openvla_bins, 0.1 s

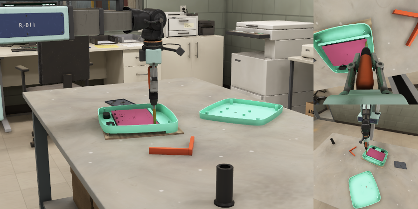R -10 -62 1563, 2 96 29, 6 29 -95, 30. Base. Camera 473, -1 -97 -23

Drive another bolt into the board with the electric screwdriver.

128 128 129 126 129 127 52 128 128 128
